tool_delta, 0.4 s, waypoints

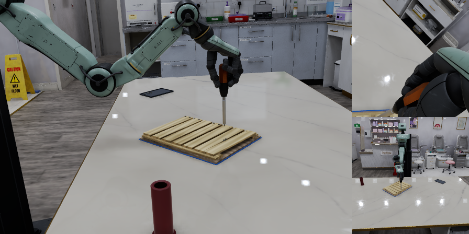R 146 266 1145, 1 100 -1, 96 -1 28, 20, tips 19 36 149, 30 73 149, 8 76 149, -14 52 67. Base. Camera 445, -2 32 95, 100 5 0

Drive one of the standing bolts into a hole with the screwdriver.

R500500499500500500485t504539484i498480492m499480491r500500500 B500500500
